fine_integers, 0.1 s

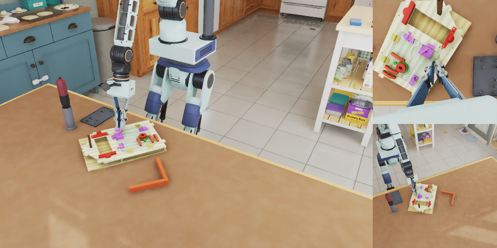R 545 90 56, 23 5 -97, 23 -97 1, 6. Base. Camera 1338 923 773, -71 -46 -54, -54 84 0
54472,8972,5578,-30800,-3524,-3612,631,0,0,0

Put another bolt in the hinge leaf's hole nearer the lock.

54476,8979,5587,-30823,-3388,-3621,623,0,9,0
